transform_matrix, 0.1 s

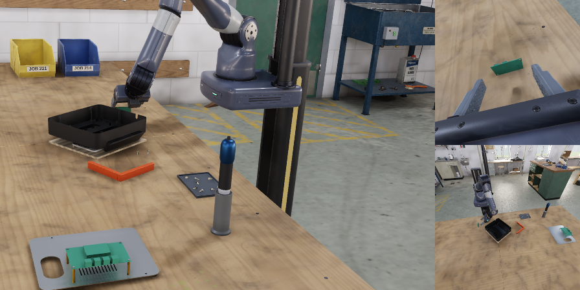R 472 3 63, -2 -79 -61, -100 3 0, 79. Base. Camera 1053 1991 664, -40 -85 -33, -91 40 8
matrix: -0.019 -1.000 -0.023 0.472 -0.608 0.029 -0.793 0.003 0.794 -0.001 -0.608 0.063; gripper: 0.079
base: 0.000 0.000 0.000

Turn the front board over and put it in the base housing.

matrix: -0.012 -1.000 -0.017 0.472 -0.608 0.021 -0.793 -0.019 0.794 0.001 -0.608 0.048; gripper: 0.076
